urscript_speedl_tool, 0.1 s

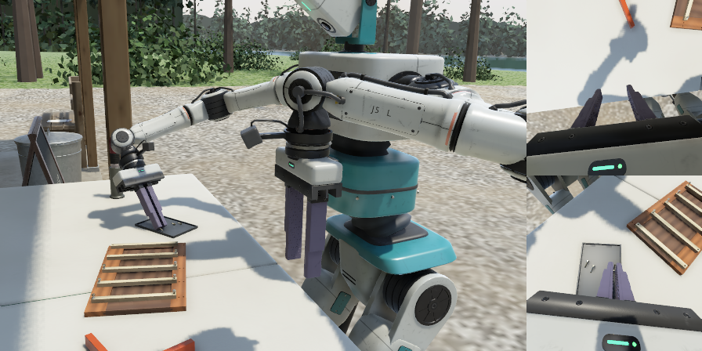R -271 477 1243, 46 79 -40, -66 0 -75, 6. L 67 319 690, 0 100 0, -37 0 93, 56. Base. Camera 1257, 1 26 97, 100 -2 0

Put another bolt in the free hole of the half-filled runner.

speedl(in_tool([0.007, 0.000, -0.012, 0.00, 0.00, 0.00]), a=5) # right
rq_move(255) # right
speedl(in_tool([0.000, 0.000, 0.000, 0.00, 0.00, 0.00]), a=5) # left
rq_move(144) # left
set_base([0.000, 0.000, 0.00])
